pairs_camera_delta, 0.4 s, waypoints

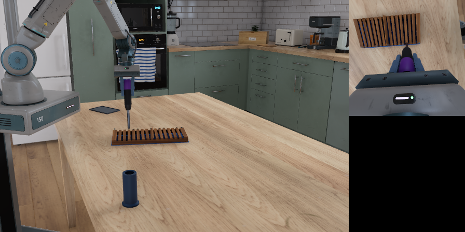R -204 -98 1615, 3 100 1, -99 3 -13, 31. Base. Camera 513, 0 -96 -27

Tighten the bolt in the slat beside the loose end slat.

position x=+6 y=+4 z=-38 rotation rx=+14.8 ry=-0.5 rz=+2.0 grip=-10 | base forward=+0 left=+0 turn_left=+0.0
